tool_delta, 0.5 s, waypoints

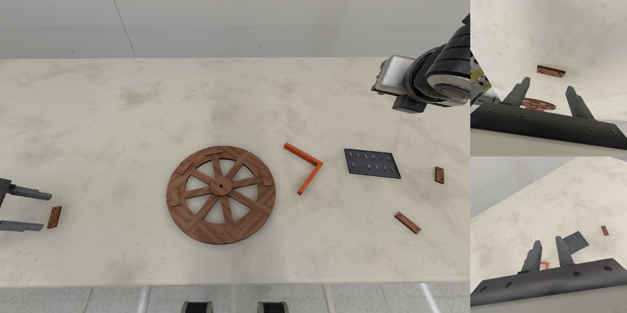R 312 253 351, 31 66 68, 91 0 -41, 29. L -484 503 208, 60 79 16, -25 0 97, 71. Base. Head 0 53. Camera 548, 0 80 60, 100 0 0

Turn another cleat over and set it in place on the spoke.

L518499521 B500500500 E500500
